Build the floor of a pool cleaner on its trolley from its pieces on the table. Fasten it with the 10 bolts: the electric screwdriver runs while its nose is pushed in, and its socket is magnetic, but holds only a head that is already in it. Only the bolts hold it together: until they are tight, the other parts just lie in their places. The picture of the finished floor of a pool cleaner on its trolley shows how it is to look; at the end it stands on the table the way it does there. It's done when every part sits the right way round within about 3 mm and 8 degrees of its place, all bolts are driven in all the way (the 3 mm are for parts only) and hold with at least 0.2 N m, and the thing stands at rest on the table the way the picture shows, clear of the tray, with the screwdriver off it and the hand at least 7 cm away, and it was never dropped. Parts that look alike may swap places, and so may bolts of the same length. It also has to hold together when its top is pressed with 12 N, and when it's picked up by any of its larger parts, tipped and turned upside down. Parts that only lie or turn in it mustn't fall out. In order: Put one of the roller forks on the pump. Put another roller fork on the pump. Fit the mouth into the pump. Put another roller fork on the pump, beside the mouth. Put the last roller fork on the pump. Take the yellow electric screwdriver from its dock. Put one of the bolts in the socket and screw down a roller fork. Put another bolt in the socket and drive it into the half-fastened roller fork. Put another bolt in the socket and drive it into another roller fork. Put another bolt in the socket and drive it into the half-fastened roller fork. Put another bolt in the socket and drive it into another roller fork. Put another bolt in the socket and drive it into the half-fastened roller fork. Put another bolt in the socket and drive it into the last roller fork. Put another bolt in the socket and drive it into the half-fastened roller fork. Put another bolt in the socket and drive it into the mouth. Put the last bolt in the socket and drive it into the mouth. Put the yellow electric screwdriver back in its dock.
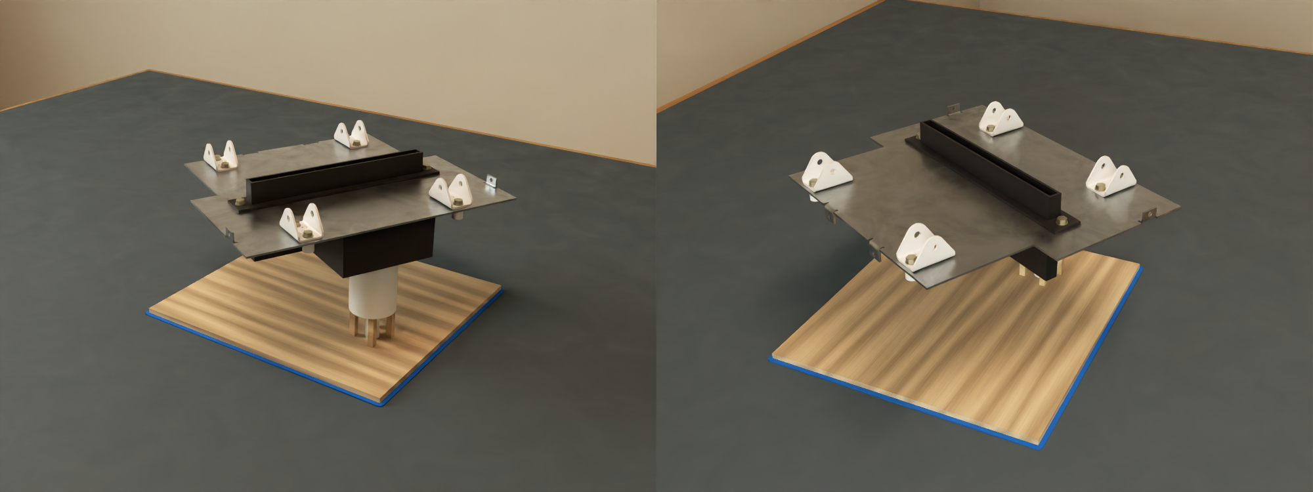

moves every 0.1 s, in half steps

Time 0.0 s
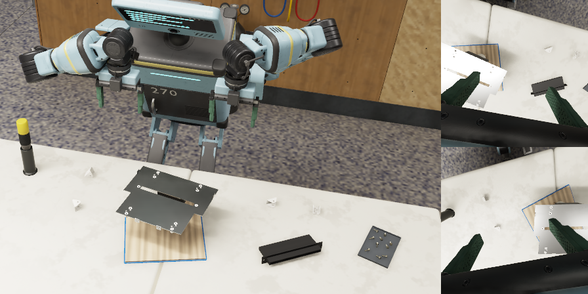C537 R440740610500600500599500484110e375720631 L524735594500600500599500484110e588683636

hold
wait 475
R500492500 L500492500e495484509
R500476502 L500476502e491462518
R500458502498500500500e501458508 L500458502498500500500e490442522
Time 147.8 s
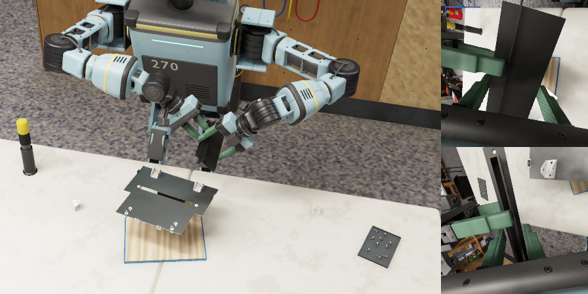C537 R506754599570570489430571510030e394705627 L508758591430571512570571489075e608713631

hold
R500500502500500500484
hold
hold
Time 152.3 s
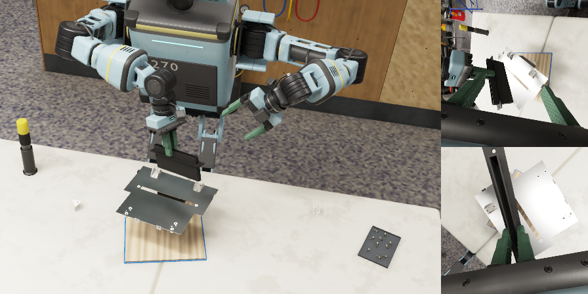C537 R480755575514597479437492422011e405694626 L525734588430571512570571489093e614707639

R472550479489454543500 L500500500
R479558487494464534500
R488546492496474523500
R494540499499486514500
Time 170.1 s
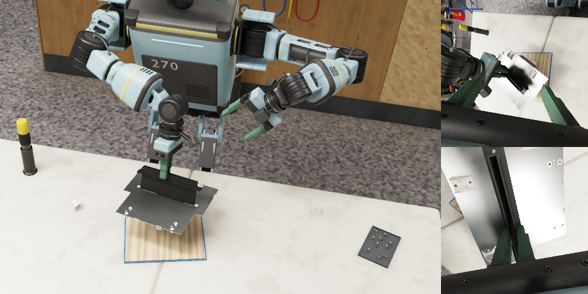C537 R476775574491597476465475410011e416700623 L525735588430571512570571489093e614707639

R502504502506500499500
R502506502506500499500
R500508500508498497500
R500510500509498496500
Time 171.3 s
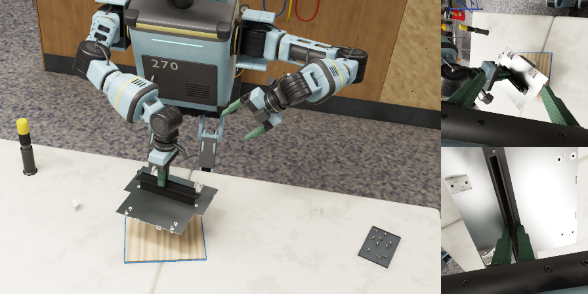C537 R475779571497600493464493407011e418708622 L525735588430571512570571489093e614707639

R502510500509500496500
R500512500509500496500
R500512498509500494500
R502512498508500497500
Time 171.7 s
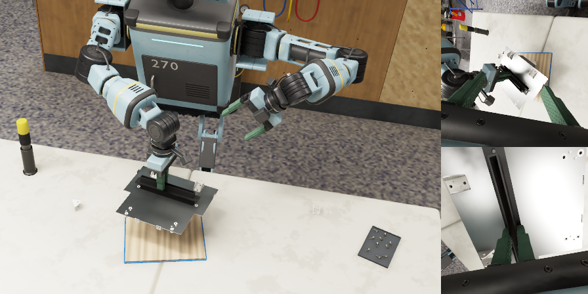C537 R475782570500600499464500407011e419711622 L525735588430571512570571489093e614707639

R500510500
R500510500
R500512500
R500512500
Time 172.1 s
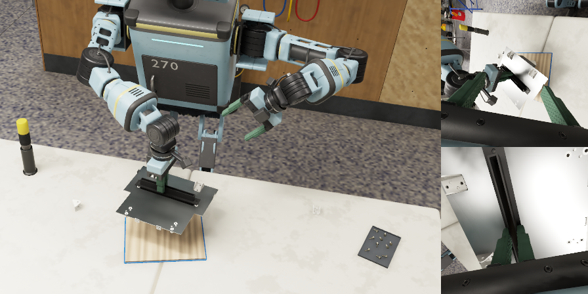C537 R475784570500600500464500407011e420713622 L525735588430571512570571489093e614707639

R500510502
R500510502
R500510502
R500512502
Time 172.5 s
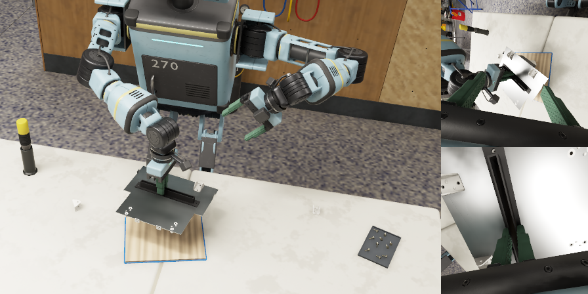C537 R475786570500600500464500407011e420714622 L525735588430571512570571489093e614707639

R500510502
R500508502
hold
hold
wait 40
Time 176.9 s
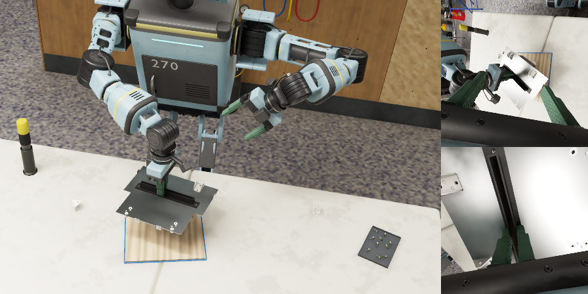C537 R475787570500600500464500407011e420715622 L525735588430571512570571489093e614707639

R502504502500500500519
hold
R500502500
hold
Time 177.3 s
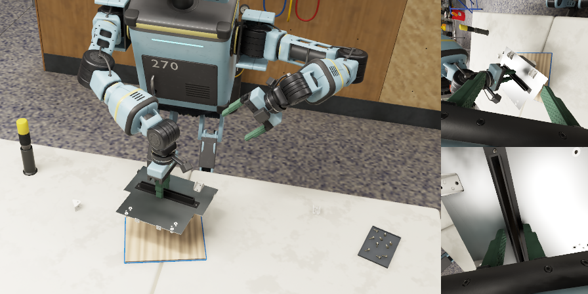C537 R475788571500600500464500407030e421715622 L525735588430571512570571489093e614707639

hold
R500492500
R500484500
R500472500
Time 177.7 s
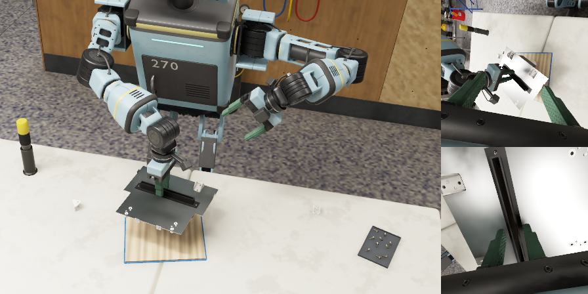C537 R475785571500600500464500407030e420714622 L525735588430571512570571489093e614707639

R500466500
R500464500
R500468500
R500476500
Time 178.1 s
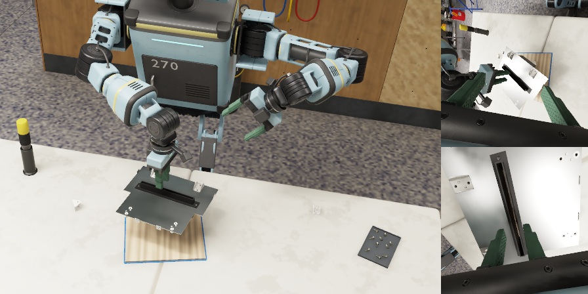C537 R475778570500600500464500407030e419710622 L525735588430571512570571489093e614707639

R500486500
hold
hold
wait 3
B503499500
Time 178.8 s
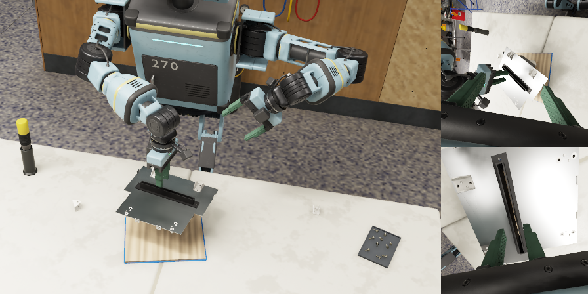C537 R475776570500600500464500407030e419709622 L525735588430571512570571489093e614707639

B514495500
B529489500
B540485500
B543484500
